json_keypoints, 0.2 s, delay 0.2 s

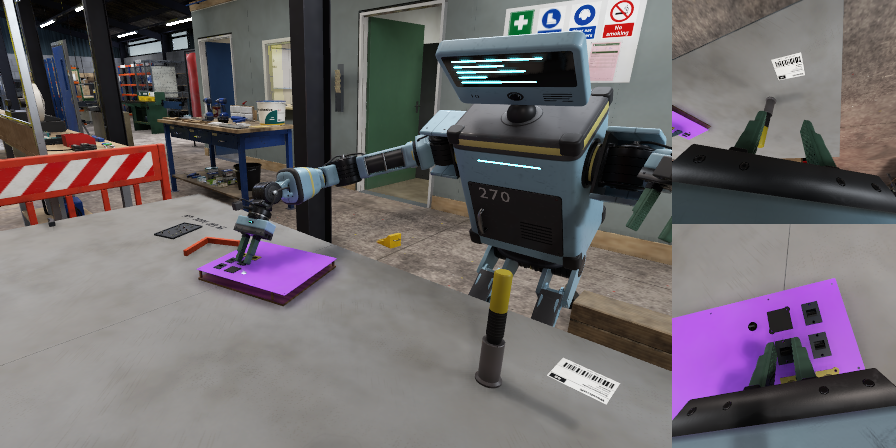R 687 -512 48, 56 16 -81, 27 -96 0, 22. L 422 358 294, 36 -22 -91, 52 86 0, 49. Base. Camera 1255 448 523, -66 -68 -32, -71 70 0
{"right": {"points": [618.8, -531.1, 144.8, 680.8, -492.1, 47.4, 692.3, -532.7, 47.6]}, "left": {"points": [378.9, 384.5, 402.5, 439.7, 388.0, 293.5, 403.9, 328.8, 293.6]}, "base": [0.0, 0.0, 0.000]}

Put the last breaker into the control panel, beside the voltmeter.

{"right": {"points": [618.2, -533.2, 142.8, 678.9, -486.8, 45.9, 694.1, -541.9, 45.9]}, "left": {"points": [379.4, 385.2, 402.2, 440.1, 388.6, 293.1, 404.3, 329.4, 293.3]}, "base": [0.1, -0.1, 0.000]}
